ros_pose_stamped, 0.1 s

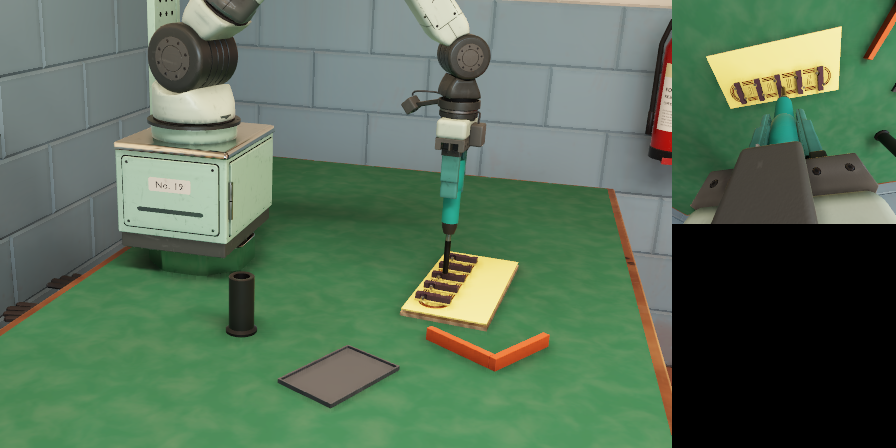R 458 -6 186, 0 0 -100, -12 -99 0, 34. Camera 577 -1385 552, -21 93 -31, 97 24 4
pose: {position: {x: 0.4581, y: -0.0059, z: 0.1855}, orientation: {x: -0.998, y: 0.062, z: 0.001, w: 0.002}}
gripper: {position: 0.0340}

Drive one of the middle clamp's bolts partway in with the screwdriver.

pose: {position: {x: 0.4510, y: -0.0041, z: 0.1865}, orientation: {x: -0.998, y: 0.062, z: 0.001, w: 0.002}}
gripper: {position: 0.0003}
